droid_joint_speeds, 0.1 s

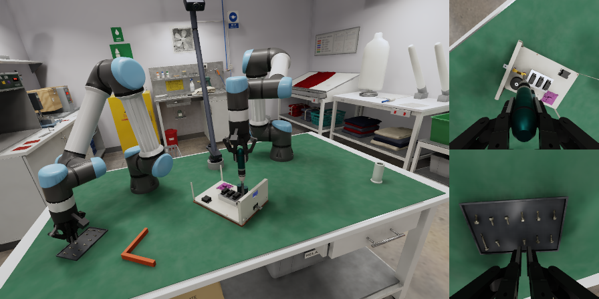R joints -49 8 135 146 101 77, 391 -666 800, -11 -15 -98, 81 -59 0, 8. L joints 33 8 96 104 90 0, 441 9 1009, 0 0 -100, -54 -84 0, 30. Camera 1167 -251 1360, -89 24 -38, 29 95 -8

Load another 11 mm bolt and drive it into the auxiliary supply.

[0.00, 0.00, 0.00, 0.00, 0.00, 0.00, 0.89, 0.00, 0.00, 0.00, 0.00, 0.00, 0.00, 0.77]
